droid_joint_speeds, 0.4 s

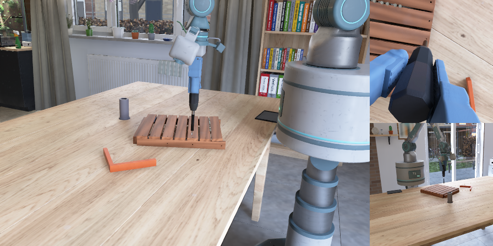R joints -33 32 122 -1 24 18, 412 243 202, 2 1 -100, -25 97 1, 29. Torso joints 285. Base. Camera 65 1122 405, 37 -87 -32, -92 -40 3

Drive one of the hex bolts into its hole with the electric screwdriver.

[-0.01, 0.02, 0.02, 0.00, -0.04, 0.01, 1.00, 0.000, 0.000, 0.000, 0.000]
